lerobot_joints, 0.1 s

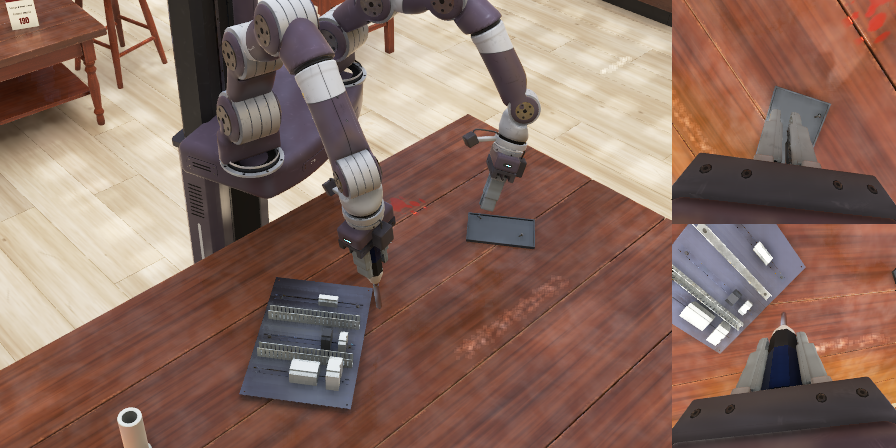R joints 31 13 25 95 16 51 -28, 403 -338 205, 5 21 -98, 22 95 21, 32. L joints -5 43 19 83 29 44 5, 483 78 79, -11 -33 -94, -40 88 -26, 11. Torso joints 668. Base. Camera 860 -1362 1218, -35 68 -64, 89 46 1
{"right_j1.pos": 30.5, "right_j2.pos": 13.5, "right_j3.pos": 25.3, "right_j4.pos": 95.2, "right_j5.pos": 15.5, "right_j6.pos": 50.5, "right_j7.pos": -27.8, "right_grip.pos": 35, "left_j1.pos": -4.8, "left_j2.pos": 43.1, "left_j3.pos": 18.8, "left_j4.pos": 83.0, "left_j5.pos": 29.1, "left_j6.pos": 44.3, "left_j7.pos": 5.0, "left_grip.pos": 12, "t1.pos": 667.5, "forward.pos": 0.0, "left.pos": 0.0, "turn_left.pos": 0.0}

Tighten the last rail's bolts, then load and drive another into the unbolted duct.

{"right_j1.pos": 32.8, "right_j2.pos": 16.2, "right_j3.pos": 24.3, "right_j4.pos": 92.1, "right_j5.pos": 5.7, "right_j6.pos": 49.0, "right_j7.pos": -22.5, "right_grip.pos": 0, "left_j1.pos": -5.1, "left_j2.pos": 43.6, "left_j3.pos": 19.1, "left_j4.pos": 81.7, "left_j5.pos": 28.0, "left_j6.pos": 44.4, "left_j7.pos": -3.3, "left_grip.pos": 12, "t1.pos": 667.6, "forward.pos": 0.0, "left.pos": 0.1, "turn_left.pos": 0.0}
